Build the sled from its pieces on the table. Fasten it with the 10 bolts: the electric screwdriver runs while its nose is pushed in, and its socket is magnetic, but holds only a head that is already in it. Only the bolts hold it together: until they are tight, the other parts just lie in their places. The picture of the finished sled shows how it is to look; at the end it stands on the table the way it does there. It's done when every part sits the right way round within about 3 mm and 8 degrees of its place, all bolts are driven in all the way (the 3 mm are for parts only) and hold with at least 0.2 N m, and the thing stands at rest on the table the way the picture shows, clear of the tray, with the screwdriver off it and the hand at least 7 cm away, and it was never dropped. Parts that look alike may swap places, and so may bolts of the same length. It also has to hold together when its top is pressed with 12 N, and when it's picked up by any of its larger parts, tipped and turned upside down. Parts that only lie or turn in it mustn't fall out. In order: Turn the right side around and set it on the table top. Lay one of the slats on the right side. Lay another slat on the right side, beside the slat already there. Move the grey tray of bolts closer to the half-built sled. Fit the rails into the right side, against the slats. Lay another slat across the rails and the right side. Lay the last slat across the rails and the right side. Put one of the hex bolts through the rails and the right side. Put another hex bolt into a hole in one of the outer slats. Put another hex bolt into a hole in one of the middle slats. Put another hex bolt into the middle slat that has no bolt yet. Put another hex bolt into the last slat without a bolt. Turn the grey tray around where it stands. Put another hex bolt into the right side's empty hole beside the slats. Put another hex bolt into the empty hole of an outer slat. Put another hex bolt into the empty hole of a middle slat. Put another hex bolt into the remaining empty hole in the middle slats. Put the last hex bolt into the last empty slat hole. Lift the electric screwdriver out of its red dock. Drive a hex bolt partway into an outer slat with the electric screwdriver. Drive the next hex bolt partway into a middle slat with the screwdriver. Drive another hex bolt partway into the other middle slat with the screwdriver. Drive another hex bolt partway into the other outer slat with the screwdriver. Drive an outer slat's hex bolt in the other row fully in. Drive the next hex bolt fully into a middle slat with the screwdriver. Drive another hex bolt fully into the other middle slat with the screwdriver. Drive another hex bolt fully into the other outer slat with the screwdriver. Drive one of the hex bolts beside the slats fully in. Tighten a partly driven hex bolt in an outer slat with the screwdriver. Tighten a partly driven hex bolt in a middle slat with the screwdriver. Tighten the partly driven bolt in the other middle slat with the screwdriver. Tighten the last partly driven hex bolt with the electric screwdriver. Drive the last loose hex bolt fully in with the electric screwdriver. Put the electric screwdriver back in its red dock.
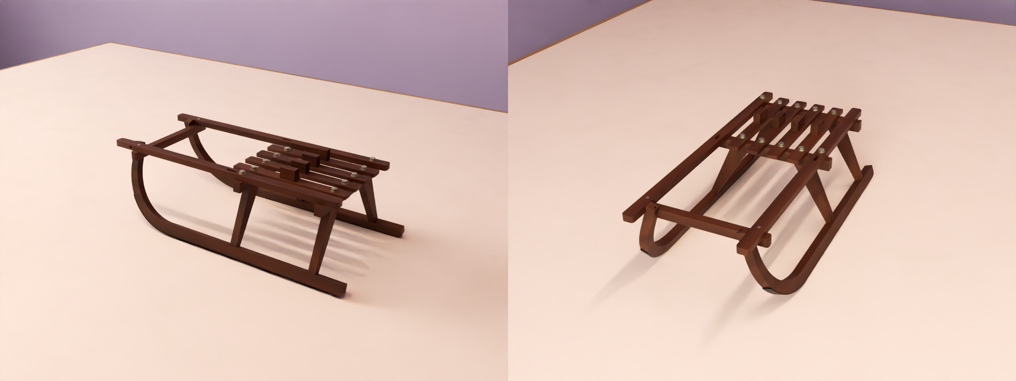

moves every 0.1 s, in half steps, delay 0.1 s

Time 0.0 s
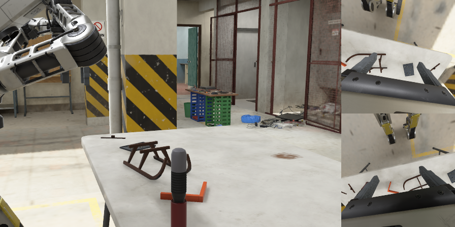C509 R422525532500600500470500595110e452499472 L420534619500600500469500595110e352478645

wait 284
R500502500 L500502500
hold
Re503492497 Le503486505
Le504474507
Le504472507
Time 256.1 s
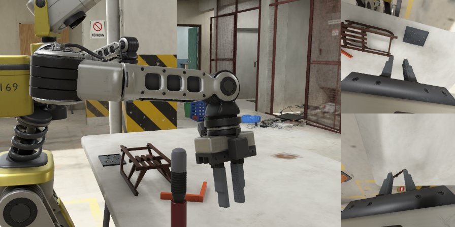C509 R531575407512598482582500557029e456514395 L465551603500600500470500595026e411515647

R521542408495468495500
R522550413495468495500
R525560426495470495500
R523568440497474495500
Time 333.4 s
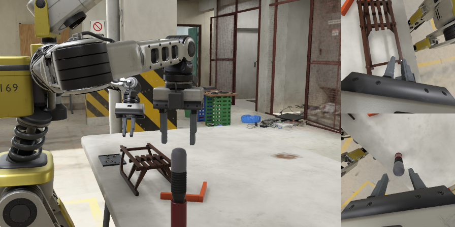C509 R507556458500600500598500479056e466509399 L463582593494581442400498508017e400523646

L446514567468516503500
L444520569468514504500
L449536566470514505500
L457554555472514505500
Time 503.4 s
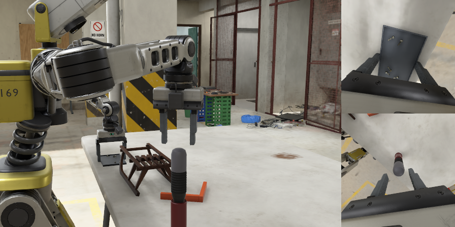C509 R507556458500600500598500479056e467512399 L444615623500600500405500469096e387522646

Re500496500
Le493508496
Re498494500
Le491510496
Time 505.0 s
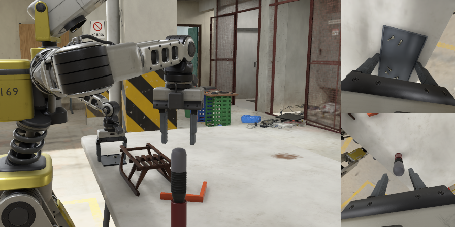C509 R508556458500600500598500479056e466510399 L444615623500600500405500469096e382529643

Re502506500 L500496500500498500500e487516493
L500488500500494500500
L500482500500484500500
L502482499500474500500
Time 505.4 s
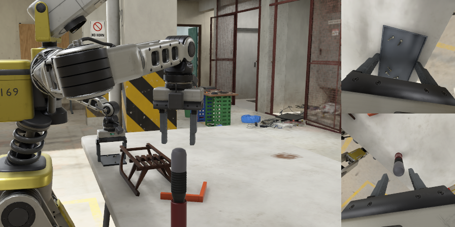C509 R507557458500600500598500479056e467512399 L443615623500600500406500467096e380531642

L502482499500466500500
L502486499500464498500
L500490500500464500500
L500492500500464500500
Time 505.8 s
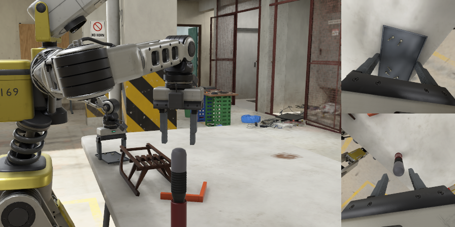C509 R508556458500600500598500479056e467511399 L444613623500600500416500446096e380529643

L500492500500464500500
L500492498500466500500
L500492498500466500500
L500494500500464500500e495510497
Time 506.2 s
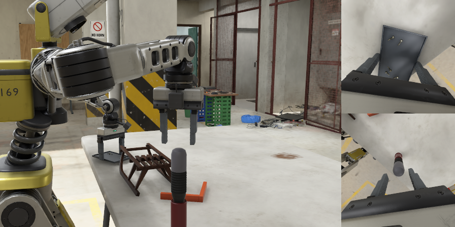C509 R508556458500600500598500479056e467511399 L444612623500600499435500424096e380529643

L500494500500464500500
L500492498500464500500
L502490499502464500500
L500494498500464500500
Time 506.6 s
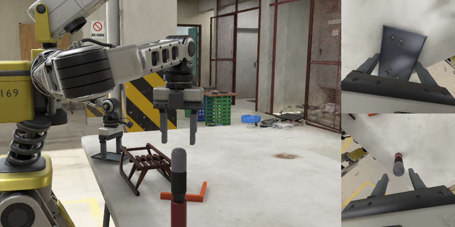C509 R507556458500600500598500479056e467512399 L444612623500600500458499409096e379531642

L500494500500464498500
L500494500500464500500
L502492499500466500500
L502492499500464500500
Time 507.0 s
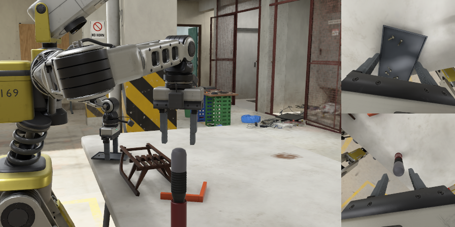C509 R508556458500600500598500479056e467512399 L443611623500600500486500401096e378532642

L500492500500464500500
L500494500500464500500
L500494498500464500500
L500494498500464500500
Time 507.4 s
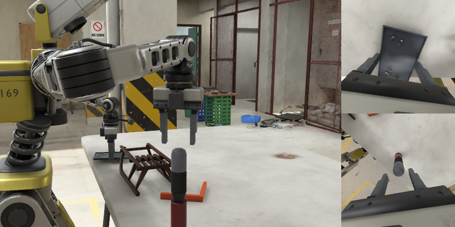C509 R508556458500600500598500479056e467512399 L444611623500600500517500402096e377534641

L500492500500466500500
L502492500502466500500
L500494498502464500500
L500494498500464500500
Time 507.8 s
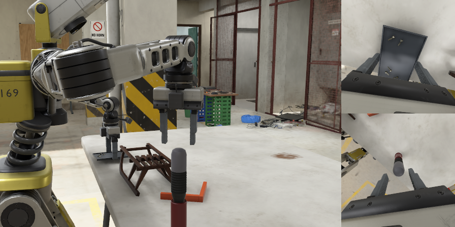C509 R508556458500600500598500479056e467512399 L444611623499600500544500410096e376537640

L498492500500464500500
L500492500500464500500
L500494498500464500500
L502496499500464500500
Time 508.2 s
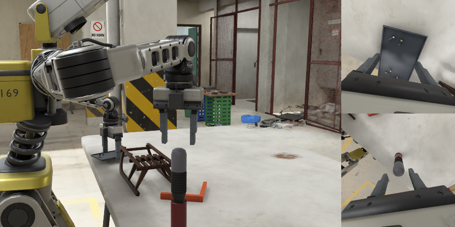C509 R508556458500600500598500479056e467512399 L443610623499600500565500424096e375539639

L502496499500464498500
L502496500500464498500
L500496500500466500500
L500496500500466502500
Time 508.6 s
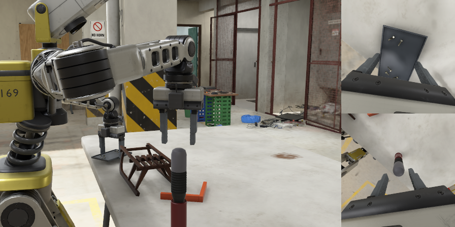C509 R508556458500600500598500479056e467512399 L444610623500600500584500445096e374542637

L500496498500464500500
L500496498500464500500
L500496500500464500500
L500496500500464500500
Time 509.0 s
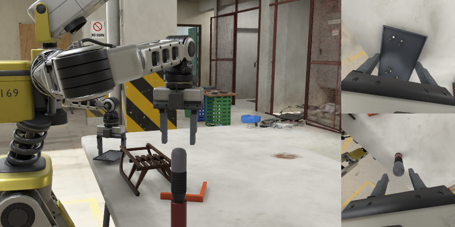C509 R507556458500600500598500479056e467512399 L444611623499600499596500474096e373547634

L500496498500464500500
L500496498500464500500
L500496500502464500500
L500496500502464500500
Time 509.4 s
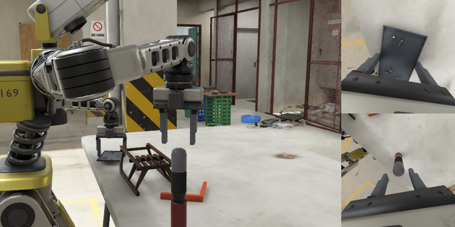C509 R508556458500600500598500479056e467512399 L444611623500600499600500498096e373550633

L500496498500466500500
L500496500500466500500
L500496500500464500500
L500496500500464498500
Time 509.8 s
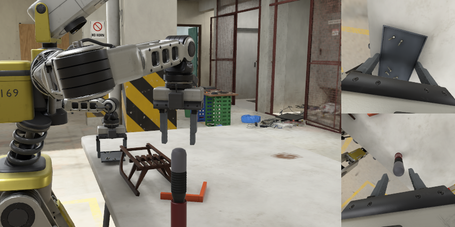C509 R508556458500600500598500479056e467512399 L444612623499600500596501529096e372555629

L500496498500464500500
L499496498500464500500
L500496498500464500500
L500496500500464500500
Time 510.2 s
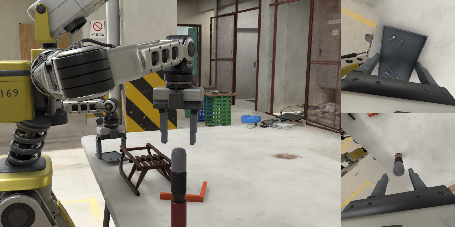C509 R508556458500600500598500479056e467512399 L444612623500600499585501552096e372558627

L502496500500464500500
L500496500500464500500
L500496500500466500500e499508489
L500498500500466500500e499502494
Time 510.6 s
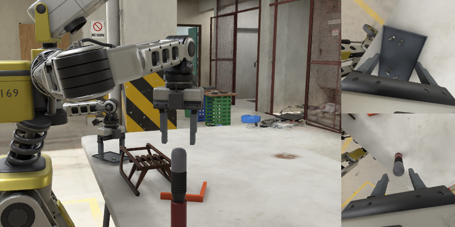C509 R508556458500600500598500479056e467512399 L444612623500600499567501574096e372562624

L500498500500470500500
L499496498500478500500
L500496498500484500500
L500502500
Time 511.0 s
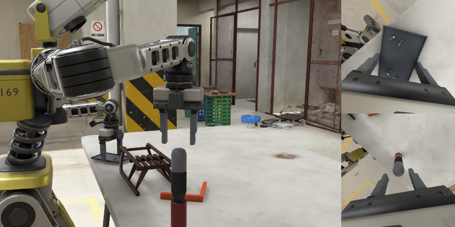C509 R508556458500600500598500479056e467511399 L444613623500600499549501587096e372564622

L500506500
L500506498
L500502498
L500498500
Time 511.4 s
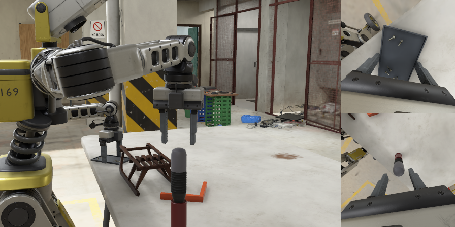C509 R508556458500600500598500479056e467512399 L444615623500600499546501589096e372565621

hold
L500496500500500500500
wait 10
L500502500500500500514
hold
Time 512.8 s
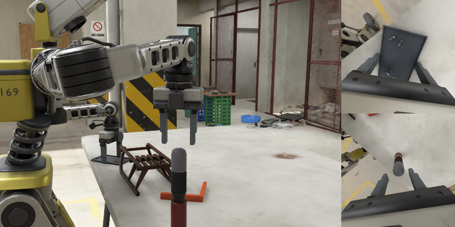C509 R508556458500600500598500479056e467511399 L444615623500600500546500589096e372565621

hold
hold
hold
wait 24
L500488500
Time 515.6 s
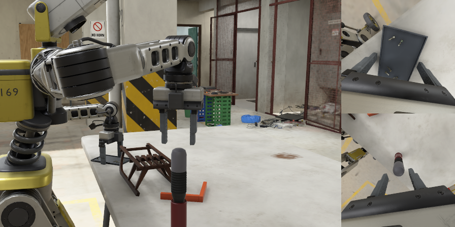C509 R507556458500600500598500479056e467511399 L444616623500600500546500589110e372565621

L500472500
L500464500501510502500
L501466502503524505500
L501468504504534507500
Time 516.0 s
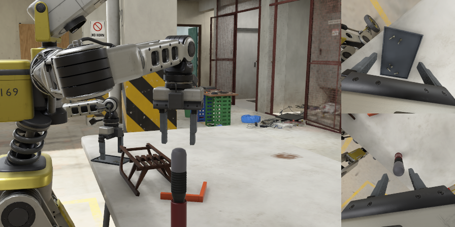C509 R507556458500600500598500479056e467511399 L444610623499600501551500586110e373563622

L501470504506536510500
L501470504506536508500e519470533
L502472507507536506500e515452541
L502474507507534506500e515444541
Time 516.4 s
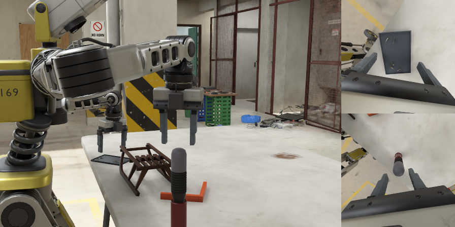C509 R507557458500600500598500479056e467512399 L444603624494600506572500569110e376557629

L501474506507534506500e515440539
L501474506507536506500e515446532
L501476506507536506500
L502478507507536504500
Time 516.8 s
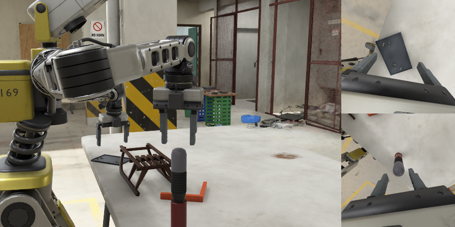C509 R507556458500600500598500479056e467512399 L444597625492599514588501547110e379545638

L502480509510534502492
L501480511510534502500
L501480511510536502488
L501480513510536502500
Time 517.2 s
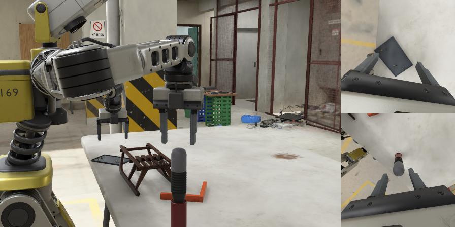C509 R507556458500600500598500479056e467512399 L445593627495597523598500521090e380539640

L501482513508536500489
L501484513508536500500
L501486515510534500489
L500488516509534498500
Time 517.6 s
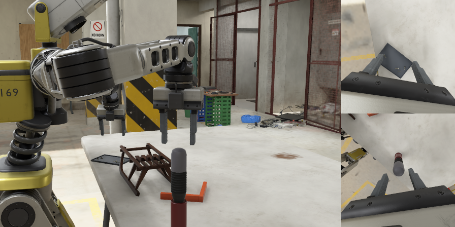C509 R507556458500600500598500479056e467512399 L445589630502595530600500493068e379530642

L500490518509534498489
L500490518511534499500
L500492518511536497489
L500496518509536496500
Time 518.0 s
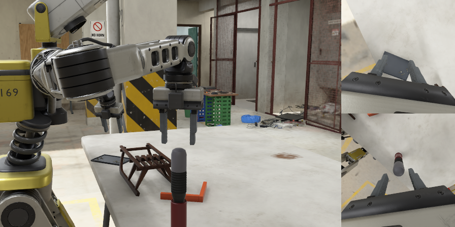C509 R508556458500600500598500479056e467512399 L445586634512593535595500467046e371536638

L500496518509536496489
L502496517509536496500
L502498517508536494489
L502500519508536494500e459520459
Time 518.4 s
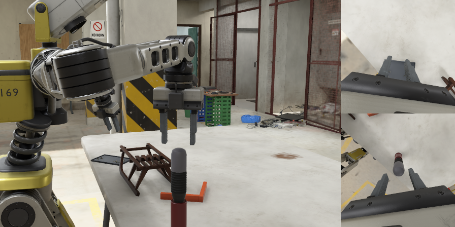C509 R508556458500600500598500479056e467512399 L445586638525590536582500443024e361541630

L500500518508534494493e464532454
L505498514508536494500e473542450
L512498509506536493500e484538457
L514498501506536491500
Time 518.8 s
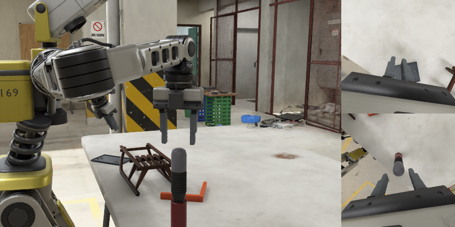C509 R508556458500600500598500479056e467512399 L446585642539586532563500423017e354548620

L515500491506536491500e488520472
L514500485504536493500e490522473
L515498483504536491500
L511498480504536491500e488508481
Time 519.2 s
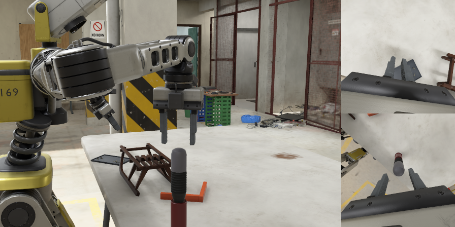C509 R508556458500600500598500479056e467512399 L449585640552582522540500408017e351552614

L509500480502536490500e495518478
L511500480500536490500
L511500480500534490500
L509500480502536490500
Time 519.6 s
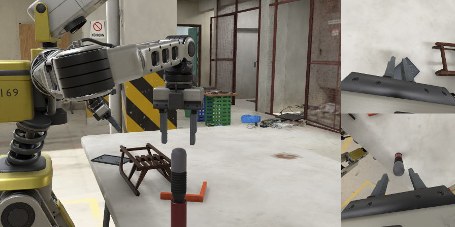C509 R507556458500600500598500479056e467512399 L451585635562578508514499401017e349554610

L509500480500536490500
L509502480498536491500
L507504481498536491500
L507506481498536491500
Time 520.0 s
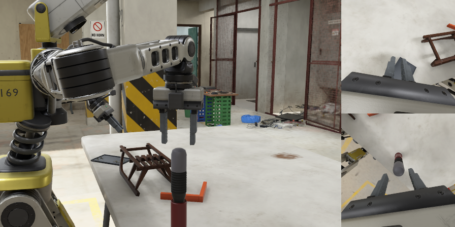C509 R508556458500600500598500479056e467512399 L454585630568572488483499401017e349552611

L507506479498536491500
L507508479498536491500
L507510481496536491500
L506512483496536491500
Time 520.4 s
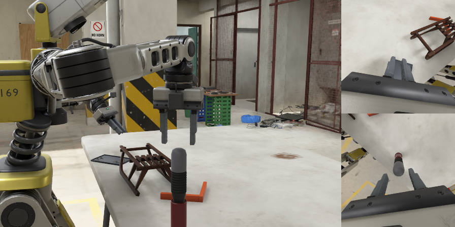C509 R507556458500600500598500479056e467512399 L455587626567568470460499408017e351553614

L506512483496534491500
L504514484496534493500
L504516484494536492500
L505518487494536492500e535492535
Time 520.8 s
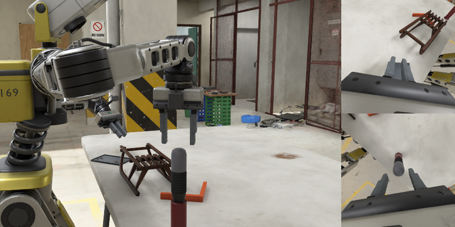C509 R507556458500600500598500479056e467512399 L456590623561562450437500423017e357554619

L503520488493536494500
L502522490493536494500
L502524492493536494500
L501526494493534496500
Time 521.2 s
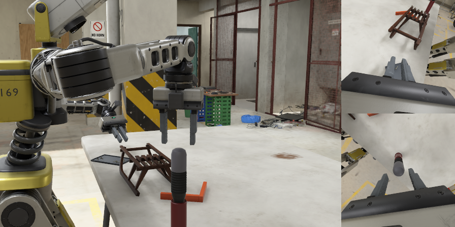C509 R507556458500600500598500479056e467512399 L457594620547556432418500443017e365554626

L499526496491534496500
L499528496491536496500
L499530498492534498500
L500530498494528499500
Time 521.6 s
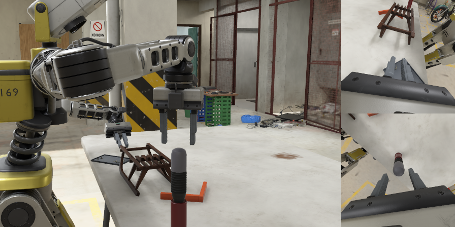C509 R507556458500600500598500479056e467512399 L457600619528549418405500467017e378556631

L500530498496520499500
L500530498498510500500
L500528500
L500520500
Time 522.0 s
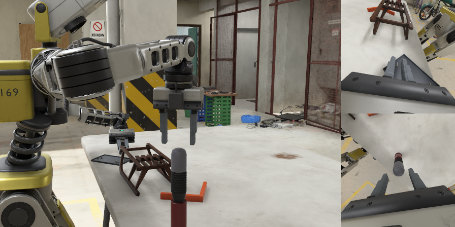C509 R508556458500600500598500479056e467512399 L457607619518546413402500479017e388561631

hold
hold
hold
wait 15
L498502500500502500496
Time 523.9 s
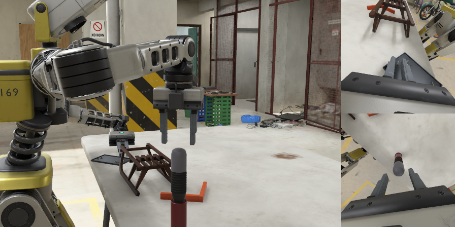C509 R507556458500600500598500479056e467512399 L457609619518547414402500479017e388562630

L498506500500506500500
L498510500500506500500
L498512500
L499510498
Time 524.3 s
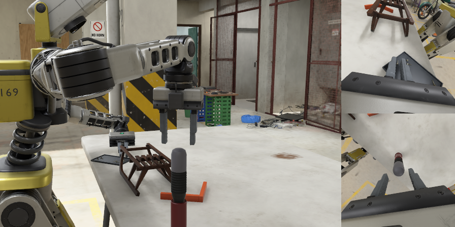C509 R508556458500600500598500479056e467512399 L457610619516547413402500482013e390562630

L501508496
L501508496500500500503
L500506498
L500504498500500500496
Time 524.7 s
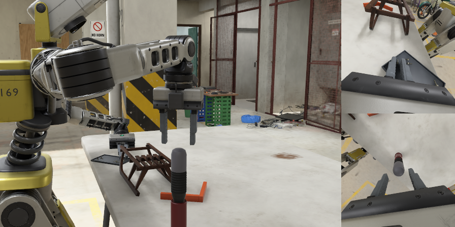C509 R507556458500600500598500479056e467512399 L457612618516547413402500483016e391563629

L500504498
L500506498
L500504498
L500500500
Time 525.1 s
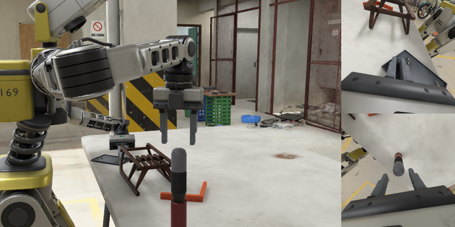C509 R507556458500600500598500479056e467512399 L457613618516546413402500482011e391563629

hold
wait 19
L500500500500500500497
hold
L500502500500500500497
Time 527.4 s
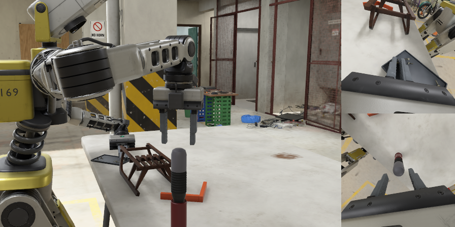C509 R507556458500600500598500479056e467512399 L457613618516547413402500482006e391563629

hold
hold
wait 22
L498498500
L498484500502500500500
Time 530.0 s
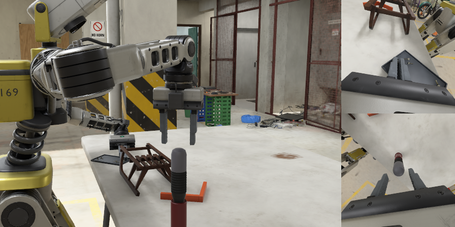C509 R507556458500600500598500479056e467512399 L457613618516546413402500483006e391563629

L500464500506498501500
L500440498514498501500
L501424494524498504500
L504418484529496507500
